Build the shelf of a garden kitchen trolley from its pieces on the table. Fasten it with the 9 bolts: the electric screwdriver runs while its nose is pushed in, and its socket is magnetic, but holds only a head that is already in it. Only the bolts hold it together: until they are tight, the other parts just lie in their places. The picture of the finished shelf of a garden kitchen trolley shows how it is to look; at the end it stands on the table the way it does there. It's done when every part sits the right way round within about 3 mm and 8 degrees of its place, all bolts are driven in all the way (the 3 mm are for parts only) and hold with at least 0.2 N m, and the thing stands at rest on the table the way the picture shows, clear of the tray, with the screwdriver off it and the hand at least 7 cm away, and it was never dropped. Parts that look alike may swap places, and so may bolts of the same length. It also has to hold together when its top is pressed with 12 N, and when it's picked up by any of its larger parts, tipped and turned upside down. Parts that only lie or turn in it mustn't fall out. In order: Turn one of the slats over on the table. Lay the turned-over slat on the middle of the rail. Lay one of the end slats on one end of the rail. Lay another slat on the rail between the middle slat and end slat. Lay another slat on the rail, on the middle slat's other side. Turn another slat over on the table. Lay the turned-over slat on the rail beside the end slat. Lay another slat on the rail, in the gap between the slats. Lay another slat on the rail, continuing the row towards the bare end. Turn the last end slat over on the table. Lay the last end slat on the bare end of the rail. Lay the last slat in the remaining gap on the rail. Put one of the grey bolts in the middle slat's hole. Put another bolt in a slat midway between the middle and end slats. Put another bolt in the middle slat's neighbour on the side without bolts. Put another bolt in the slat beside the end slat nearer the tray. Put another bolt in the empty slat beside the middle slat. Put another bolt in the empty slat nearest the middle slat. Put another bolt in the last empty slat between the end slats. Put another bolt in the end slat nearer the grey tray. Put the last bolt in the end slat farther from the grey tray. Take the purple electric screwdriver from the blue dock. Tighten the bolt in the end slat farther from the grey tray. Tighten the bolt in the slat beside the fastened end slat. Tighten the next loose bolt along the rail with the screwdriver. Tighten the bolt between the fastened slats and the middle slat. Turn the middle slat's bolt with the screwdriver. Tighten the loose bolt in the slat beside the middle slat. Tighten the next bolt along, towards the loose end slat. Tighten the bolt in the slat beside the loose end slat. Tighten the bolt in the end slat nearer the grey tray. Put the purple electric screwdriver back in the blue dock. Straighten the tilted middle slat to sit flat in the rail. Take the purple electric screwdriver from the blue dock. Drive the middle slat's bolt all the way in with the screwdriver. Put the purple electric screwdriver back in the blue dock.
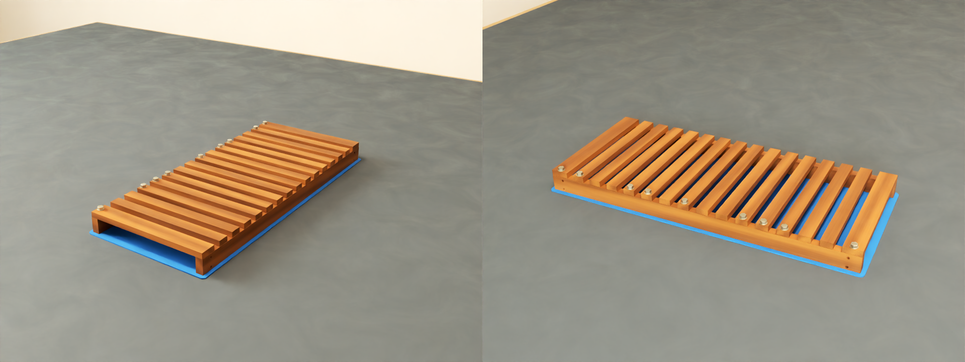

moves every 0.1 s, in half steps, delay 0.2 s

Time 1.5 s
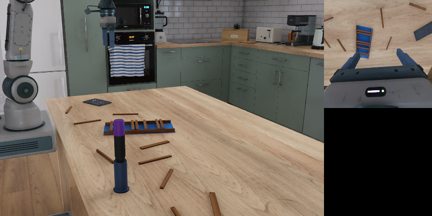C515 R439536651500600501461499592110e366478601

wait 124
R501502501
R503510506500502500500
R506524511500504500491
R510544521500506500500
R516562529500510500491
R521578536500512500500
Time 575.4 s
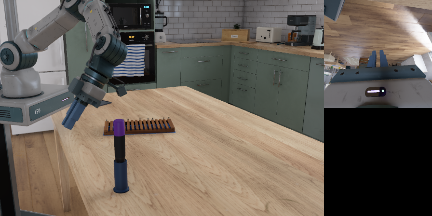C515 R441571469451582470558505419010e433492560

R504500504
hold
hold
R499500499
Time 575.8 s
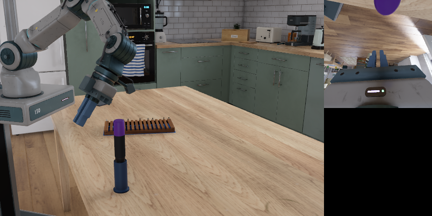C515 R444571471452582469560505420010e434491561

R499500499
hold
hold
hold
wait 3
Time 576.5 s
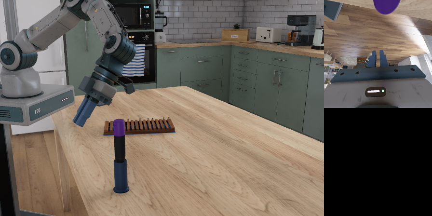C515 R444571470452582469560505420010e434491561

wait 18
R501496501
R501492501500496500500
R503488503501488499505
R509484505504478496500
R514482508506466494500
R517484511507454493500
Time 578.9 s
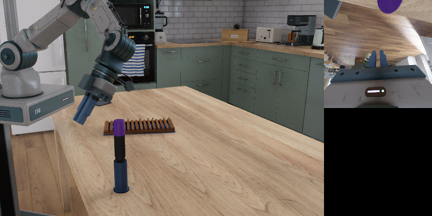C515 R445569471456583466566505425015e432488563

R519486512510444490505
R522486512511440491500
R523486514513440493504
R524490515514438494500
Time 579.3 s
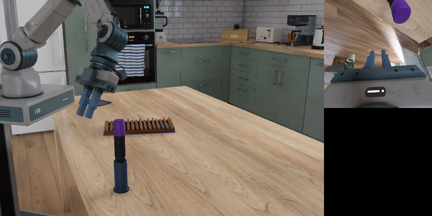C515 R449566474476588458590504456020e424476566

R524490515514438497504
R523490514514438497500
R523494514516440498504
R520494514514440500500
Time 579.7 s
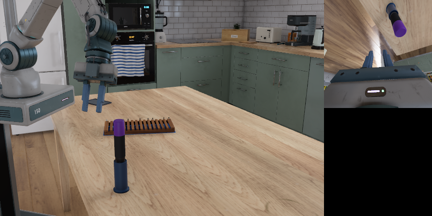C515 R455564477497592461600504501028e412467563

R523496514514438502504
R523496514514438502500
R523500514514438505504
R522500512513438507500
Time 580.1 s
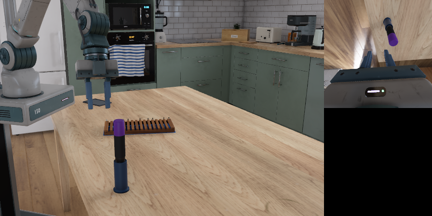C515 R459563480511596473589502545036e404465556

R523502514512438508504
R523502514512438508500
R523504514512438511504
R523506514509440511500
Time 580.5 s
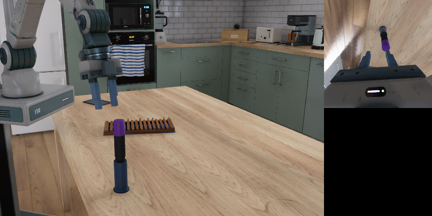C515 R464563483515598487560501580044e401468548

R523508514507440513504
R523508514506438514500
R522506512505442513504
R519506512503450511500
